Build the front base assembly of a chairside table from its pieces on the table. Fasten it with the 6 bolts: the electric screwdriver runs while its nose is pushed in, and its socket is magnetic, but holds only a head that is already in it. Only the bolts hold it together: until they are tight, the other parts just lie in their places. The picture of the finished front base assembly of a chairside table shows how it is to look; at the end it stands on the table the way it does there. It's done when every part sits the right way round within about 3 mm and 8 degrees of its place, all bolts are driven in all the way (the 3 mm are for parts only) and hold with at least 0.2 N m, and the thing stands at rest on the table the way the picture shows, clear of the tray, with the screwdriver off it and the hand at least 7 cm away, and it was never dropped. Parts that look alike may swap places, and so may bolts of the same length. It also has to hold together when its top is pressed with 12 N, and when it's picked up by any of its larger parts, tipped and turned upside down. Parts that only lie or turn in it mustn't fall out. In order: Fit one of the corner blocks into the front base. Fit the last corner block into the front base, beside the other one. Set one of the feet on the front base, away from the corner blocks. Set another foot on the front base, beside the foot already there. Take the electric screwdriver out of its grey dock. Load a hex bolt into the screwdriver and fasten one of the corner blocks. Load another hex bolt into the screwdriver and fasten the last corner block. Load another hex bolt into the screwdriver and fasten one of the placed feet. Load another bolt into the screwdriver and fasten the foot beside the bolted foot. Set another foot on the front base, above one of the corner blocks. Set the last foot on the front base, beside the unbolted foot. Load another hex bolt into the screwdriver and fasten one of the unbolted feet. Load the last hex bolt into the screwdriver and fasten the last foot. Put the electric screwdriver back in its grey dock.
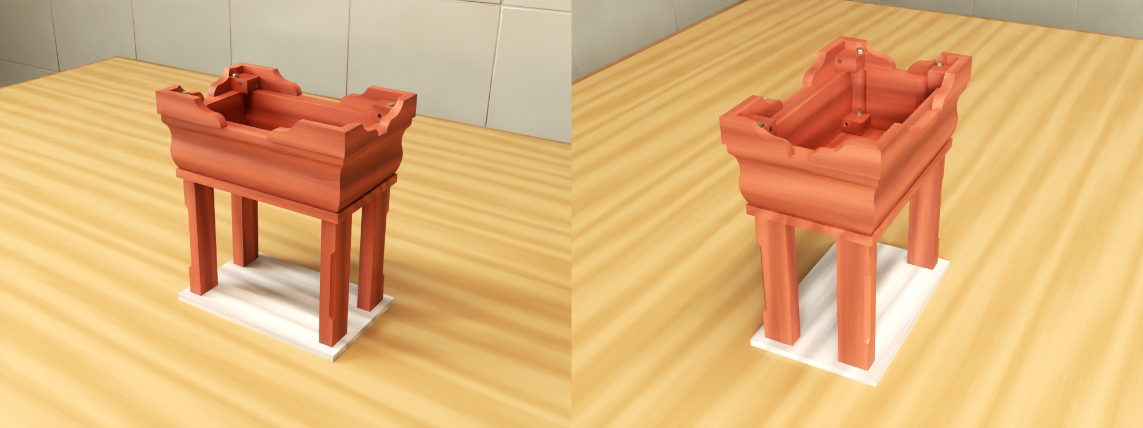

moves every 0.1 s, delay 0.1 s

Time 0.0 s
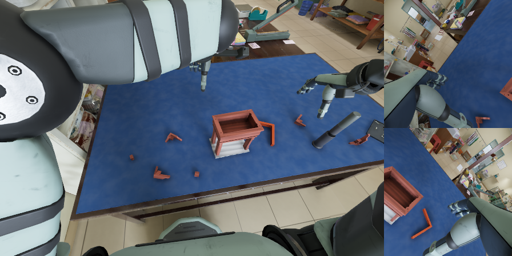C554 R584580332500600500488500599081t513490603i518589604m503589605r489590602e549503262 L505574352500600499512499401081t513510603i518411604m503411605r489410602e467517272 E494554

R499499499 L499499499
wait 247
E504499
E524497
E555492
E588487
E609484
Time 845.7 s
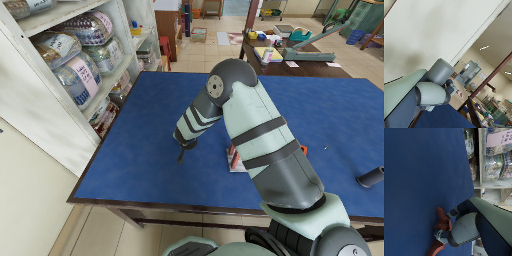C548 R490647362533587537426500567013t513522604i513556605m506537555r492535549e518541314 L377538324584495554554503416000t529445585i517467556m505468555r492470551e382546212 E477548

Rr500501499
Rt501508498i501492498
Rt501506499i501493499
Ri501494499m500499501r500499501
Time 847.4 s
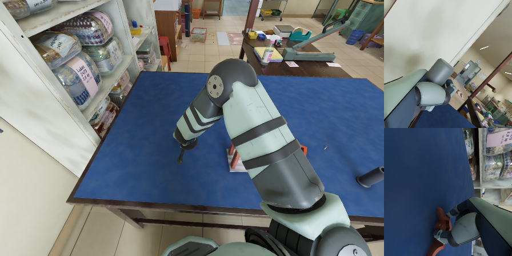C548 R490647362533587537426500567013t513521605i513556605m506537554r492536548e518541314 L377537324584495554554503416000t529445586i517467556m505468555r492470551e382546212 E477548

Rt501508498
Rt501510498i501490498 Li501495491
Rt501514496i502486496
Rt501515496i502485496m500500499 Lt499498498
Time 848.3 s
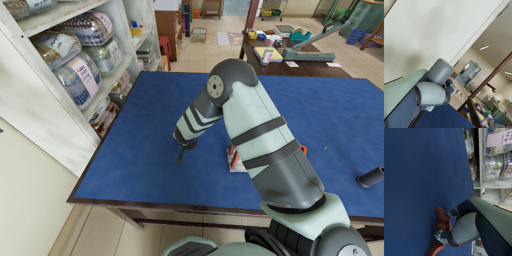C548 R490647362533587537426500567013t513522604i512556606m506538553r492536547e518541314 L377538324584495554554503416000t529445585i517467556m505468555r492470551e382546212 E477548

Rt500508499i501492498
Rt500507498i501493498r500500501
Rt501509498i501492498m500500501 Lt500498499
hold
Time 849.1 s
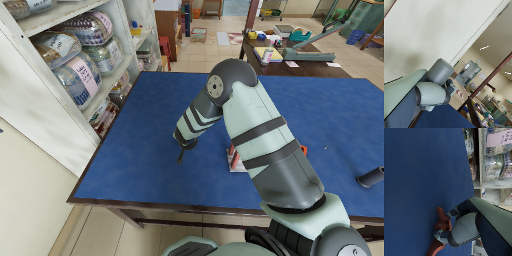C548 R490647362533587537426500567013t513522604i513557606m506538554r492536548e518541314 L377538324584495554554503416000t529445585i517467556m505468555r492470551e382546212 E477548

Rt500509498
Ri501491498
Rt501509498
Lt499498499
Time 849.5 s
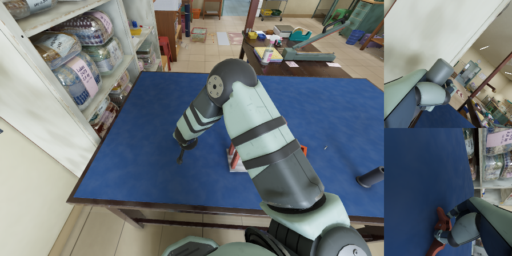C548 R490647362533587537426500567013t513521604i512556605m506538553r492536547e518541314 L377538324584495554554503416000t529445585i517467556m504468555r492470550e382546212 E477548

Lm501493492
Rt500508498i501492498
Rm500500501r500500501
Rt500507498i501493498
hold
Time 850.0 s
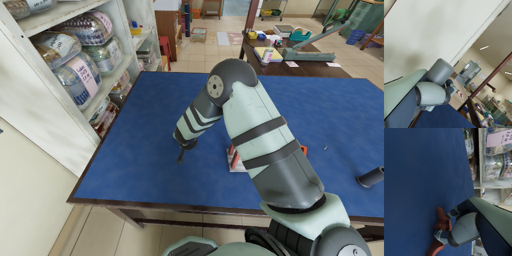C548 R490647362533587537426500567013t513521604i512557605m506538553r492536547e518541314 L377538324584495554554503416000t529445586i517467556m505468555r492470550e382546212 E477548

Rt501509498i502491498 Lm500493493
Rt501513497i502487497
Rt502517495i503483495 Li500494492
Rm500500499
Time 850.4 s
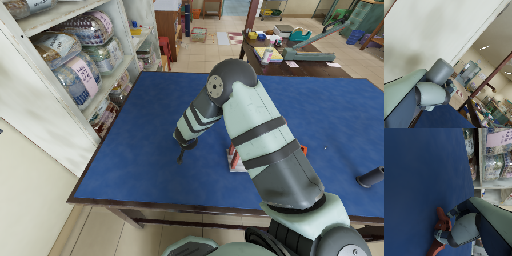C548 R490647362533587537426500567013t513521604i513556605m506538554r492536548e518541314 L377538324584495554554503416000t529445586i517467556m505468555r492470551e382546212 E477548

Rt501516496i502485495r500500499
Rt501514497i501486496
Rt501513497i501487496
Rt501512497i501488497 Lm500493492
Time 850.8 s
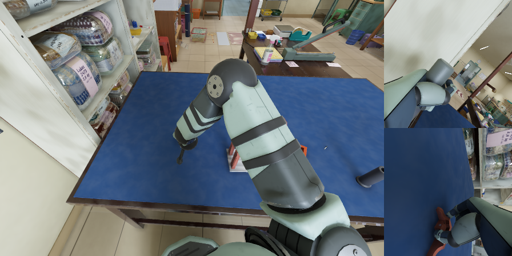C548 R490647362533587537426500567013t513522604i513556605m506538553r492536547e518541314 L377537324584495554554503416000t529445586i517467556m505468555r492470551e382546212 E477548

Rt501510498i502491498
Rt501509498i501492498 Li501494492
Rt501507498i501493498r500500501
Rt501507499m500500501 Lt500498499
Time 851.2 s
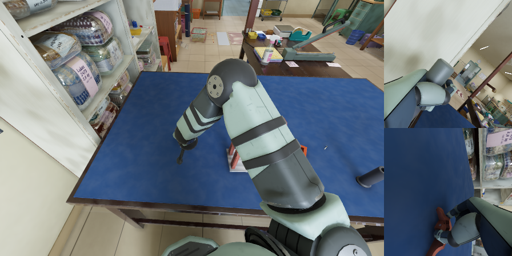C548 R490647362533587537426500567013t513521604i513556605m506538553r492536547e518541314 L377538324584495554554503416000t529445586i517467556m505468555r492470551e382546212 E477548

Rt500506499i501494499m500500502r500499502
Rt500510498i501491498
Rt501512497i502489497r499500500
Rt501511497m500500499r500501499
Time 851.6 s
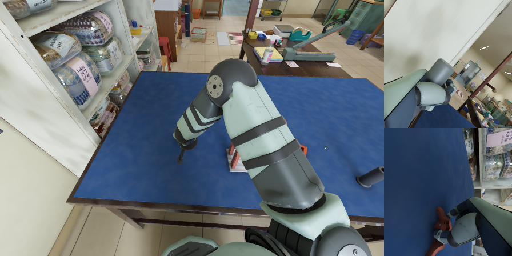C548 R490647362533587537426500567014t513521605i512557605m506538554r492535549e518541314 L377538324584495554554503416000t529445586i517467556m505468555r492470551e382546212 E477548

Rt501509498i502491498 Lm499493493
Ri501491498
Rt501510498i501490498r500500499 Lt499498498
Rm500500499
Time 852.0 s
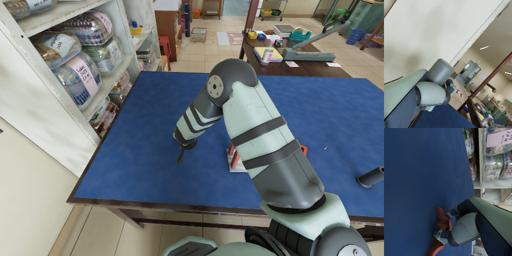C548 R490647362533587537426500567013t513521604i513557605m506538553r492536548e518541314 L377537324584495554554503416000t529445586i517467556m504468556r492470551e382546212 E477548

hold
Rt500508498i501492498 Lm501493492
Rt500506499i501494499m500500501r500500501 Li501494492
Rt500505499i501495499m500500502r500499502
Rt500504499i500496499m500500503r500499503
Rm500499503r500499503
Rt500503499i500496499m500499503r500499503 E496500
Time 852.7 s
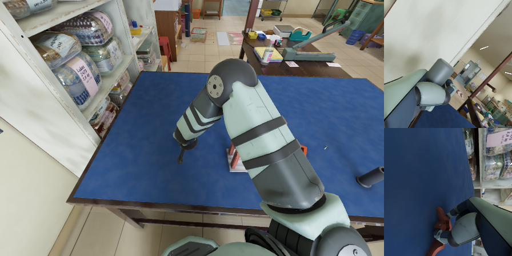C548 R490647362533587537426500567014t513521605i513557606m506537554r492535549e518541314 L377538324584495554554503416000t529445585i517467556m505468555r492470551e382546212 E477548

Rm499500503 E477500
E445500
Rr500500501 Lt500499500 E414500
Rm500500501 E395500
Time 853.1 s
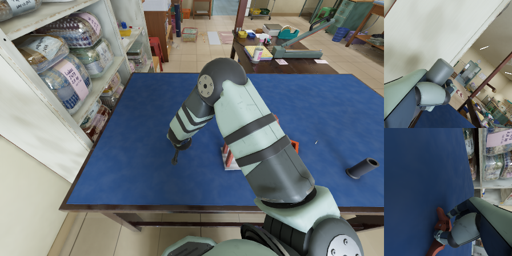C548 R479647361530587540420500560014t513520604i512557606m505537558r492534552e511541315 L369538312579495561562503421000t529445585i517467556m505468555r492470551e385546202 E472548

E397500
E418500
E451500
hold
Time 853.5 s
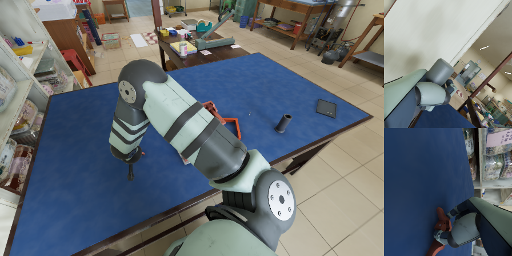C548 R426648340511587549402500521014t513520604i512557606m505537558r492534552e475541312 L347538250546495589589503454000t529445586i517467556m505468555r492470551e407547156 E448548

Lt499498499
hold
hold
Lt499498498
hold
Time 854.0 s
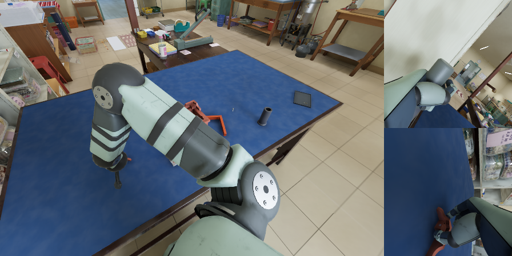C548 R418648334507587549401500513014t513520604i512557606m505537558r492534552e468541310 L346538238539495592592503462000t529445585i517467556m505468555r492470551e414547149 E443548

Rt500505499m500500501
Rt500509498i501491498
R501499500t500514497i502486496m500500498r500500498
R501495500t501516496i503484495
R501489500t501515496m500500497r500500498
R504483500t501513496i502487496m500500497r500500498
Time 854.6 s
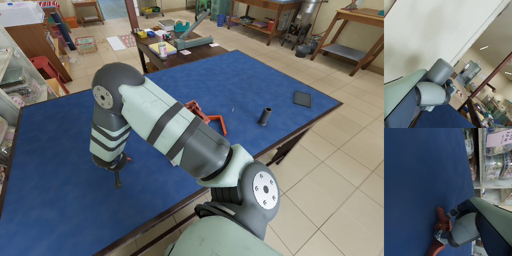C548 R418647334507587549401500513012t512522604i512556605m505537557r492534551e469540309 L346538238539495592592503462000t529445585i517467556m505468555r492470551e414546149 E443548

R506478500t501513497r500501498
R509470501500502500500i501488497m500500498r500501498
R512462503500503500500m500501498r500501498
R516458503500506500500t502512497
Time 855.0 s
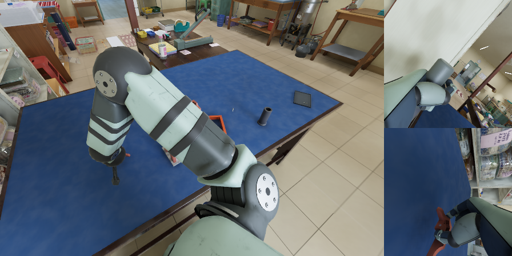C548 R420637334507587549401500514013t512521604i513556605m505537554r492535548e474532308 L346538238539495592592503462000t529445585i517467556m505468555r492470551e414546149 E443548

R519457503500509500500t501510498i502489497r500501499
R522457504500513500500t501508498i502491498 Lt499499500
R525458506500516500500t500507498i501492498
R527459508500519500500m500500501r500500501
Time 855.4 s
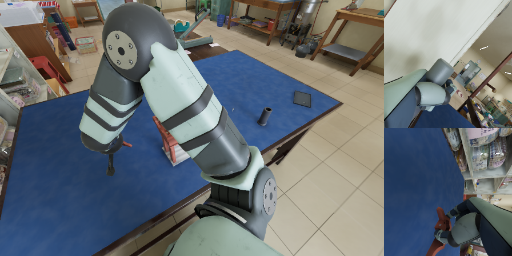C548 R427618335513587548404500527013t513521604i513556605m505538553r492536547e485519303 L346538238539495592592503462000t529445585i517467556m505468555r492470551e413547149 E443548

R530460509500521500500t501508498
R530462509500523499500t501511498i502490498
R529465509500525499500t501513497i502488497e514490486
R529470508500526500500m500500499r500500499
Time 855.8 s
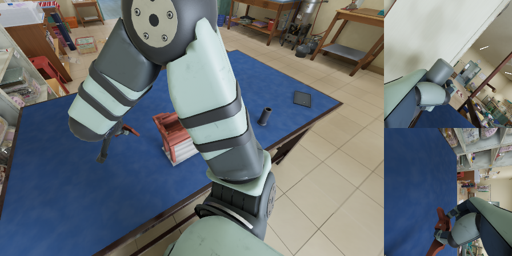C548 R440601339528587541417500555013t513521604i512556605m505537554r492536548e496510296 L346537238539495592592503462000t529445586i517467556m505468555r492470551e413547149 E443548

R531474509500527500500t500511498i501489497 Lt500498499
R531476509500526500500t500509498i501490497
R530478508500526500500t500508499i501491498 Lr500491494
R529480508500526500500t501507498i501493498m500500501
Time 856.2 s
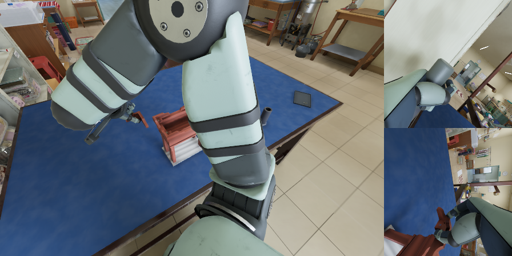C548 R453589342541587527445500584013t512522604i512556605m505537553r492536547e501507291 L346538238539495592592503462000t529445586i517467556m505468555r492470551e413547149 E443548

R529483508500526499500t501506499i501494499r500500501 Lt499498498
R529485509500526499500i501495499m500500502r500499502
R529486509500526500500t500507499i501493499m500500502
R530488509500526500500
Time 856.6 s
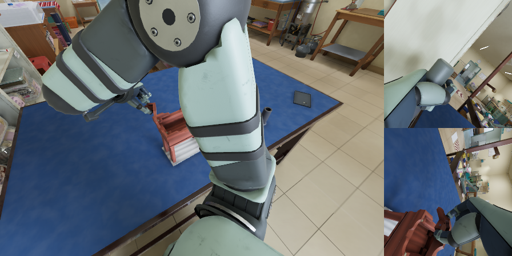C548 R466581345549587508482500598014t513521605i512557606m505537554r492536548e500507288 L346537238539495592592503462000t529445585i517467556m505468555r492470551e413547149 E443548

R531490509500526499500t500506499e487504497
R531492508500525499500t501505499i501495499m500500501r500500501 Li501495491
R532494508500525500500t500504499i500496499m500500502e486506498 Lr499492494
R534497508500526500500t500503499i500497499r500499502
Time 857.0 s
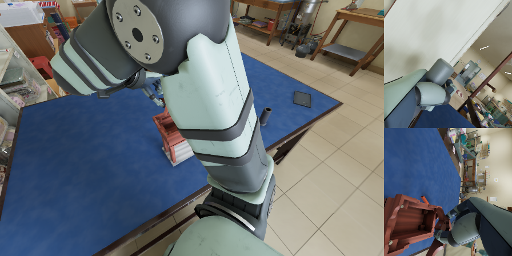C548 R478577348548587489522501598013t513521605i513557606m505537555r492535549e496509288 L346538238539495592592503462000t529445585i517467556m505468555r492470551e413547149 E443548

R534499509501526500500m500500503r500499502e484509506
R534505510500526500500r500499502
R535511509500525500500t500506499i501493499e490509520
R536520509500524500500t501510498i502489498m500500499r500501499e495509524
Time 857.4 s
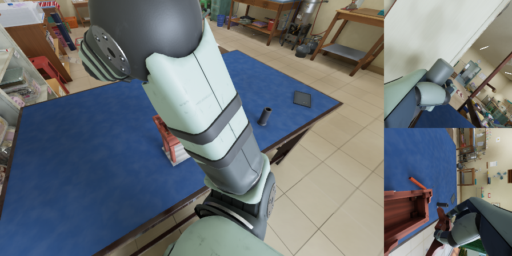C548 R492577352540587471558501581014t513521604i512557606m505537558r492534551e491512291 L346538238539495592592503462000t529445585i517467556m505468555r492470551e413547149 E443548

R536528509500522500500t501512497i502488497m500500497r500501498 Li501494492
R530532507500516500500t501510498i501490497
R523534505500509500500t501508498i501493498m500500498r500500498
R515529503t501506499i501494499m500500498r500501498
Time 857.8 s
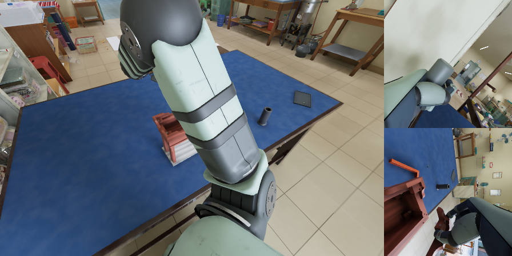C548 R506588355528587460581501558013t513521604i513556606m506537556r492535550e493514303 L346537238539495592592503462000t529445585i517467556m505468555r492470551e413547149 E443548

R509521501500501500500m500500499r500500499
R505511500t500507498
Rt500506499 Lt500499499
Rt500505499i500495498m500500501r500500501 Lr499491494
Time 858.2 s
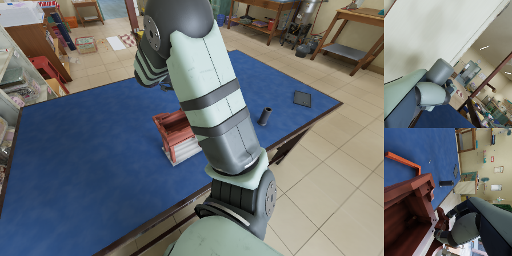C548 R510598356527587458583501555013t513521604i513557606m506537554r492535548e496516310 L346537238539495592592503462000t529445585i517467556m505468555r492470551e413547149 E443548

Rt500504500i500496499m500500502r500500502
Rt500504499m500500503 Li500494492
Rt501507498i501493498
Rt500508498i501491498m500500499 Lt499498500m499493492
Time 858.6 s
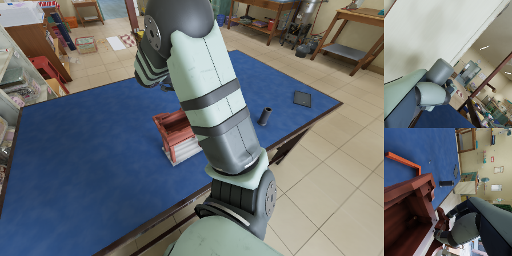C548 R510598356527587459583501555014t513521605i512557606m506537556r492535550e496516311 L346537238539495592592503462000t529445585i517467556m505468555r492470551e413547149 E443548

Rt500509498r500500499
Rt501512497i502488497m500500498r500500498
Rt501514496i502486496m500500498
R502500500t501513497i502487496r500501498
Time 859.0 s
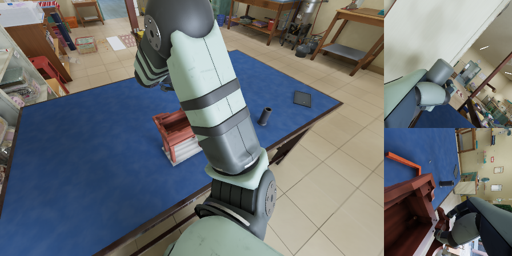C548 R510598356527587459583501555013t513521604i513556605m506537555r492535550e496516310 L346537238539495592592503462000t529445586i517467556m504468555r492470551e413547149 E443548

Rm500501498 Lm501493492
Rt501512497i502488497 Li501494492
Rr500500499 Lt499498498
Rt501512497i501489497
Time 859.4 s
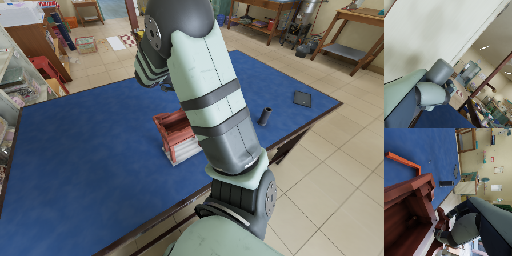C548 R510598356527587459583501556013t513521604i513556605m506538553r492536548e496516310 L346537238539495592592503462000t529445586i517467556m504468555r492470551e413547149 E443548

Rt501511497i501490497
Rt501510498
Ri502491498
Ri502490498
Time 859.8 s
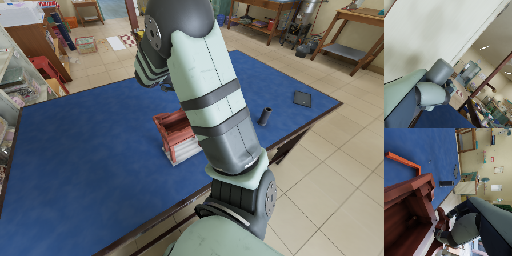C548 R510598356527587459583501556013t513522604i512556605m506538553r492536547e496516310 L346537238539495592592503462000t529445585i517467556m505468555r492470551e413547149 E443548

Rt501511497i502489497
Ri501489497
Rt501509498i501490498
hold
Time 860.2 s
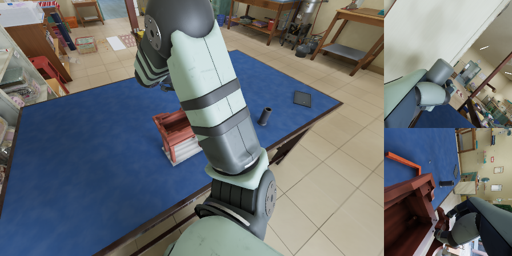C548 R510598356527587459583501556013t513522604i513556605m506538553r492536547e496516310 L346537238539495592592503462000t529445585i517467556m505468555r492470551e413547149 E443548

Rt501510498 Li502494492
Rt500508499i501492498
Rt500506499i500494498
Rt500505499i500495499m500499502r500500501
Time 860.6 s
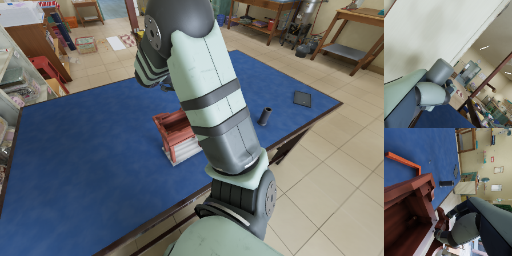C548 R510598356527587459583501556013t513521604i513556606m506538553r492536547e496516310 L346537238539495592592503462000t529445585i517467556m505468555r492470551e413547149 E443548

Rt500504499i500496499m500499503r500499503 Li501494492
Rm500499504
Rt500503499i501496499r500499503
Rt500505499i501495499m500500502 Li500494492
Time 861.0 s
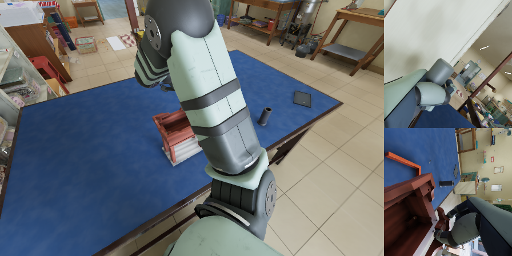C548 R510598356527587459583501556014t513521605i512557606m506537556r492535549e496516310 L346537238539495592592503462000t529445585i518467556m505468555r492470551e413547149 E443548

Rt500506499i501494499
Rt501510498i501491498
Rt501512497i502488497m500500498r500501498
Ri502489497
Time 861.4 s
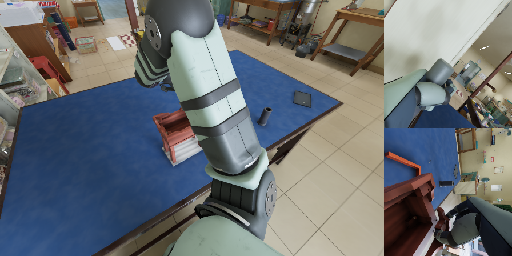C548 R510598356527587459583501556013t513521604i513557606m506537557r492535551e496516310 L346537238539495592592503462000t529445585i517467556m505468555r492470551e413547149 E443548

Rt501510498i501490498m500500497
Rt501509498i501491498r500501498 Lt500499499
Rm500501498
Rt501507499i501492498r500500499
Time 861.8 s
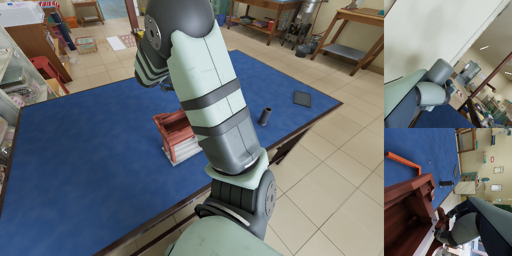C548 R510598356527587459583501556013t513522604i513557606m506537554r492536549e496516310 L346537238539495592592503462000t529445585i517467556m505468555r492470551e413547149 E443548

Rt500505499i500494498m500501500r500499500
Ri500495499m500500502r500499502
Rt500504499i500496499m500499503
Rt500507499i501493499
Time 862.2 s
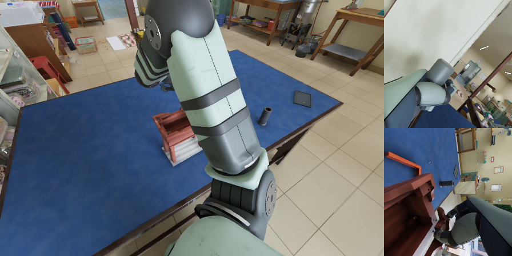C548 R510598356527587459583501556014t513521605i512557605m506538554r492535548e496516310 L346537238539495592592503462000t529445585i517467556m505468555r492470551e413547149 E443548

hold
Ri501492498
Ri501493498m500501499
Rt500505499i501495499m500501500
